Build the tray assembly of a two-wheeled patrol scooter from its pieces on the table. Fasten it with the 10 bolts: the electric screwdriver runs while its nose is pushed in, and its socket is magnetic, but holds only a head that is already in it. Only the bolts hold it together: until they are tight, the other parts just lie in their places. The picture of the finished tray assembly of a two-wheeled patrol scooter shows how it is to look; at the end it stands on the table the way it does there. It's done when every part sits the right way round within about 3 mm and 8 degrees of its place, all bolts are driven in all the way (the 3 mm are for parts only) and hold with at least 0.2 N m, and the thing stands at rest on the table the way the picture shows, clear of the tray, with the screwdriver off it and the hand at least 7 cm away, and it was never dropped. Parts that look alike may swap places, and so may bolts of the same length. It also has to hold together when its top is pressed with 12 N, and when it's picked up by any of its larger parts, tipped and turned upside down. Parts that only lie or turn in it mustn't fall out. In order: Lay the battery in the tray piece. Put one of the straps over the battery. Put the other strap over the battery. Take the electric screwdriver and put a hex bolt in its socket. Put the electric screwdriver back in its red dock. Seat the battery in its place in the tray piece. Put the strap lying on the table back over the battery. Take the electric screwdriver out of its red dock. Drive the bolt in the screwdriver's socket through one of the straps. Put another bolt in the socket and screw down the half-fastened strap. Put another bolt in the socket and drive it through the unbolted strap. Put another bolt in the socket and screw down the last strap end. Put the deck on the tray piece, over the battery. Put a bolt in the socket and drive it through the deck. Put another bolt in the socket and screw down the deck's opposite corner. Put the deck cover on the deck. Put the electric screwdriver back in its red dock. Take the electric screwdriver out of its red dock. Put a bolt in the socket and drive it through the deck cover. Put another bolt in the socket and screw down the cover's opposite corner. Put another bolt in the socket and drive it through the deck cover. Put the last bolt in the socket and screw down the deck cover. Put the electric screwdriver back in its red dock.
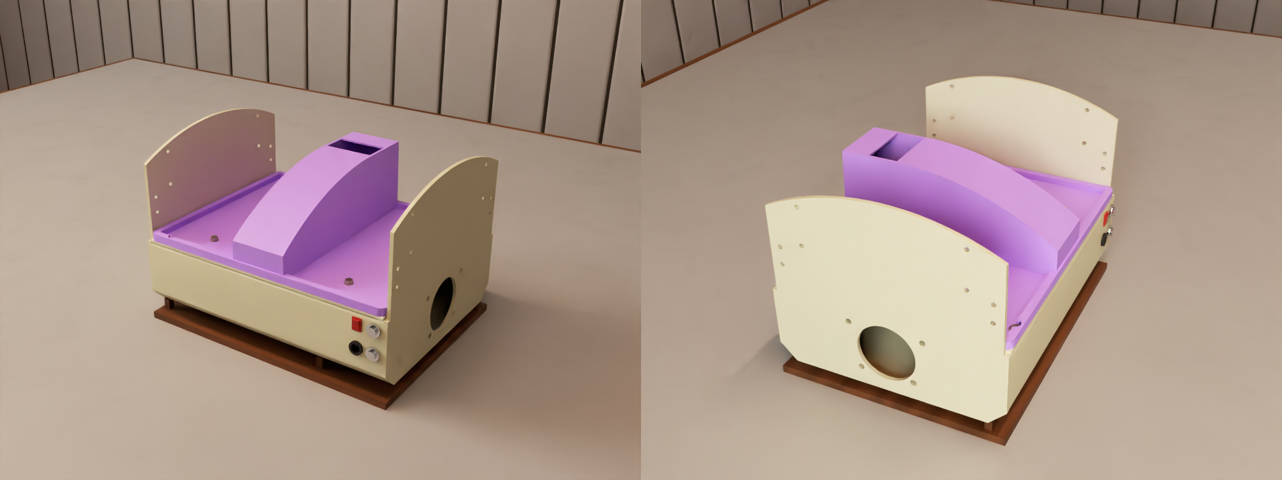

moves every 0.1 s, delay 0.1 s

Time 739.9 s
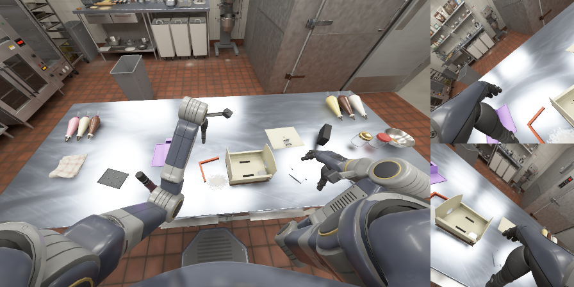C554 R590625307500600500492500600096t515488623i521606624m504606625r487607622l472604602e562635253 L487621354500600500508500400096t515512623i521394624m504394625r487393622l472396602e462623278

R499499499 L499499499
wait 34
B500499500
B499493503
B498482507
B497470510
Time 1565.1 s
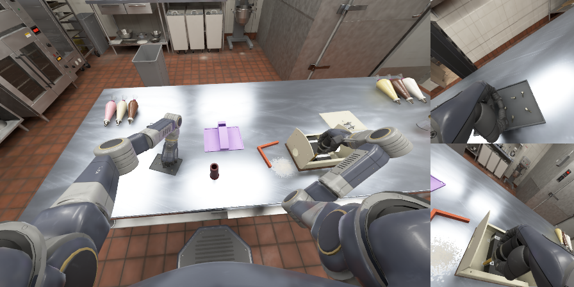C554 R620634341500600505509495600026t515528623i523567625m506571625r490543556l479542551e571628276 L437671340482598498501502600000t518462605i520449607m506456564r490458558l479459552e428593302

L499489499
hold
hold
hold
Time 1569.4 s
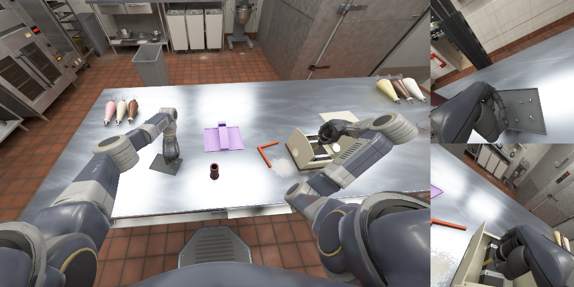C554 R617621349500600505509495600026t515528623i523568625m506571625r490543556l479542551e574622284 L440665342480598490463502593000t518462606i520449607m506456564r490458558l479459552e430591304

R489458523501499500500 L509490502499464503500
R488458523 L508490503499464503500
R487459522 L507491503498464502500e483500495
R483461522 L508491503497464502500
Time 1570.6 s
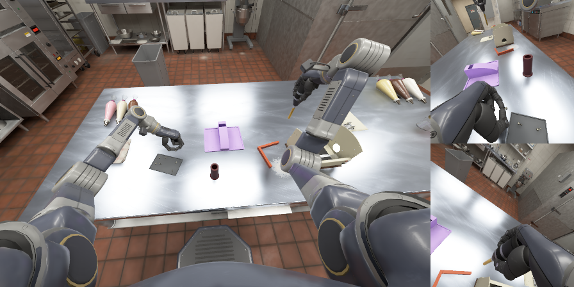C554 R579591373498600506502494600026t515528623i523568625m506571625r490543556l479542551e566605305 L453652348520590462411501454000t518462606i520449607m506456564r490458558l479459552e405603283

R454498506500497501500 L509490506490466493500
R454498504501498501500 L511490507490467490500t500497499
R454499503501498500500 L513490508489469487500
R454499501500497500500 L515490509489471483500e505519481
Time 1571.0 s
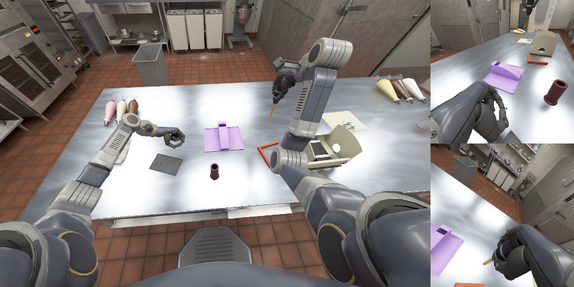C554 R558591376497600507498493600026t515528623i523568625m506571625r490543556l479542551e557606306 L459647352552579466445501417000t518461606i520449607m506456564r490458558l479459552e404611273

R455498500500497501500 L517491509490472480500
R455498498501497501500 L517491508491475476500
R454499497501497500500 L517491508493478473500
R453499498500498501500 L519493507495480471500
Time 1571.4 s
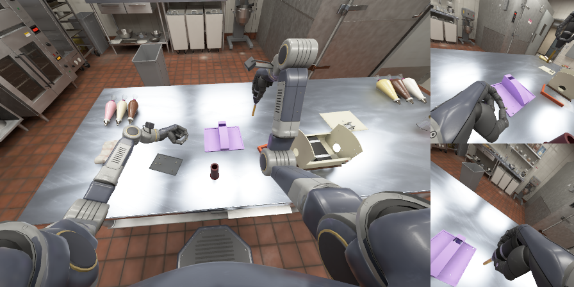C554 R538591376497600507493493600026t515528623i523568625m506571625r490543556l479542551e549606305 L468641358586549484481501402000t518461606i520449607m506456564r490458558l479459552e411621263

R452498499500498501500 L522494507497481469500e532524478
R453498497501497500500 L523494508499481469500
R454498495501497501500 L522493509502481470500
R455498496500497501500 L523491508504482471500
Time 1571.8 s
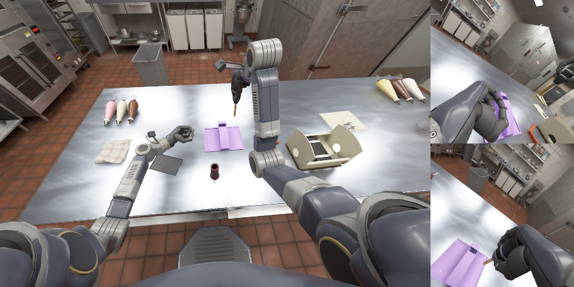C554 R516591375495600507490493599026t515528623i523568625m506571625r490543556l479542551e540605305 L478637363599504511511501401000t518461606i520449607m506456564r490458558l479459552e427631254

R455498496500497501500t502530488 L521490506504483475500
R456499494501498501500 L512490503503489485500
R457500490501498500500 L504489500502496494500
R457501484501497500500 L501491499
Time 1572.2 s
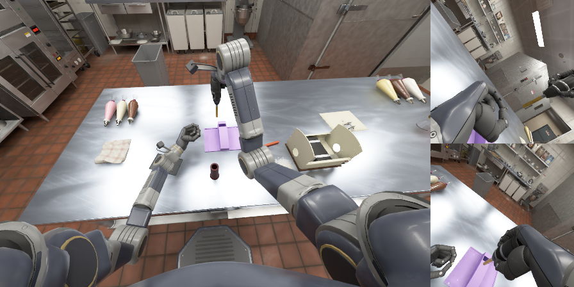C554 R496592373494600507486492599026t515528623i523568625m506571625r490543556l479542551e531603304 L483632366594479527527501404000t518461606i520449607m506456564r490458558l479459552e436634251

R459503480
R469504479500498501500 L501499498500500500500t501497498
R481503480
R492501487
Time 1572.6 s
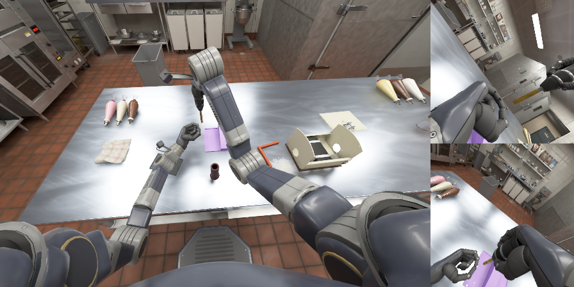C554 R482594364494600507483492598026t515528623i523568625m506571625r490543556l479542551e525605300 L484631366594478527527500404000t518461606i520449607m506456564r490458558l479459552e437634250

hold
Lt500497499
hold
hold
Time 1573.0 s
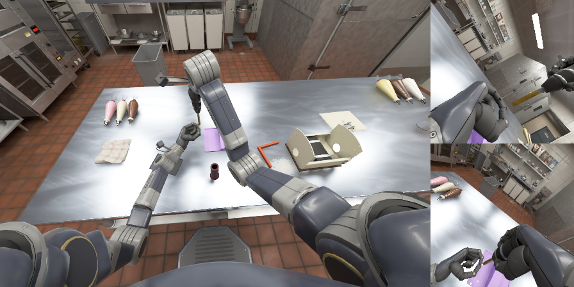C554 R481594363494600507483492598026t515528623i523568625m506571625r490543556l479542551e525605300 L484631366594478527527500404000t518461606i520449607m506456564r490458558l479459552e437634250

hold
hold
hold
hold
hold
hold
hold
Ri499489497
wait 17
L501498499
L501496500501500500500
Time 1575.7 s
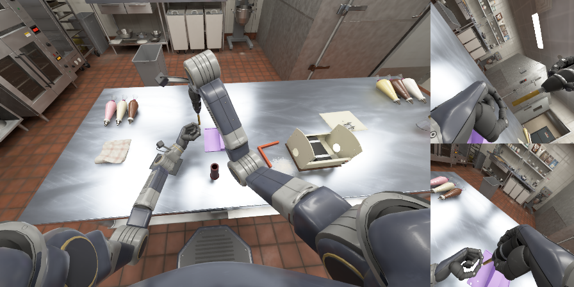C554 R481594363494600507483492598026t515528623i524568625m506571625r490543556l479542551e525605300 L484631366594478527527501404000t518461606i520449607m506456564r490458558l479459552e437634250

L501494500502500499500
L501494499502500499500
L501494499
L501494498
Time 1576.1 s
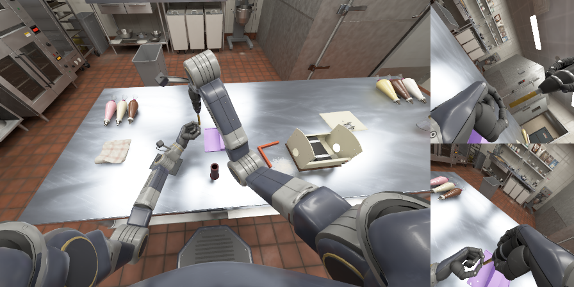C554 R481594363494600507483492598026t515528623i524568625m506571625r490543556l479542551e525605300 L484629366594477526527502404000t518461606i520449607m506456564r490458558l479459552e437634251

L501495498
L501495499
L501494500
L501495499
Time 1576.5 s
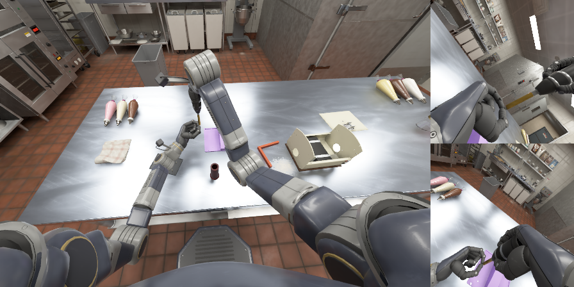C554 R481594363493600507483492598026t515528623i524568625m506571625r490543556l479542551e525605300 L484627366594477526527502404000t517461606i520449608m506456564r490458558l479459552e436634251

Rm500482493 L501495499
L501495499
L501495499
hold
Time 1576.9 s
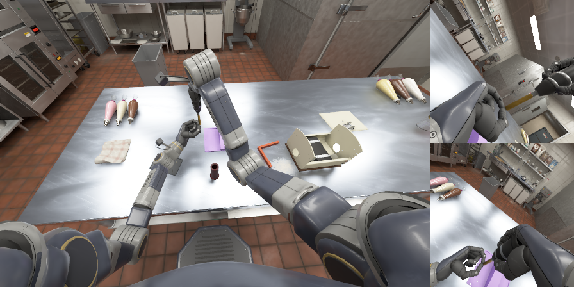C554 R481593363494600507483492598026t515528623i524567625m507571625r490543556l479542551e525605300 L484626366594477526528502404000t517461606i520448608m506456564r490458558l479459552e436634251

hold
Rt503530488 L501500499
L501503499t501496498
L501506499
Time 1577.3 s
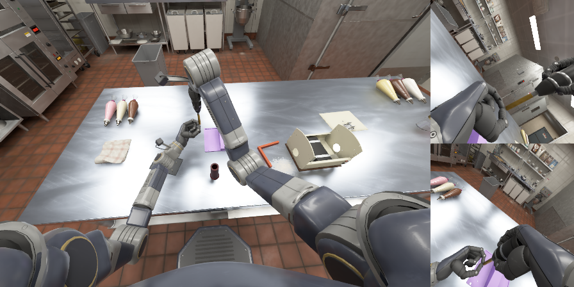C554 R481594363494600507483492598026t515528623i524567625m507571625r490543556l479542551e525605300 L484626366594476526527503404000t517461606i520449608m506456564r490458558l479459552e437634251

L500507499
L500505498
hold
hold
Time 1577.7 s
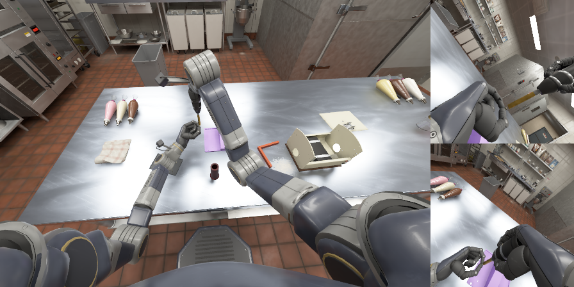C554 R481594363494600507483492598026t515528623i524567625m507571625r490543556l479542551e525605300 L484628366594477526527502404000t518461606i520448608m506456564r490458558l479459552e437634251

hold
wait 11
Rt504530488 L500499499
L499498499
Li500503499
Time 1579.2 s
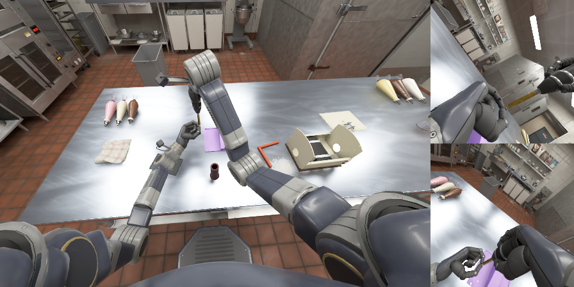C554 R481594363493600507483492598026t516528623i524567625m507571625r490543556l479542551e525605300 L484628366594477526527502404000t518461606i520448608m506456564r490458558l479459552e437634251

L500497499501500500500
Rt502530488
L501498499
hold
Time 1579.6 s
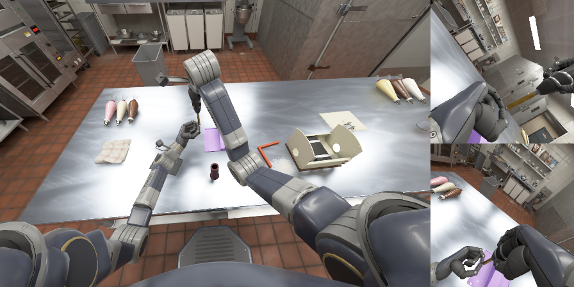C554 R481594363494600507483492598026t516528623i524568625m507571625r490543556l479542551e525605300 L483628366594476526527503404000t518461606i519448608m506456564r490458558l479459552e437634251

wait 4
Lt501495497i501505497
Lt502491495i502509495m500500501
Lt503487492i503512492
Lm500500499r499499499
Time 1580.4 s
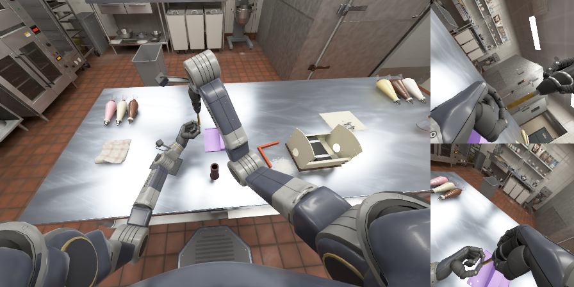C554 R481594363494600507483492598026t516528623i524568625m507571625r490543556l479542551e525605300 L483628366594476526527503404000t518461606i519449608m506456565r490458558l479459552e437634251

Lt502486491i503513491m500499498l500499499
Lr500499498
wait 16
L500500499
L499500498
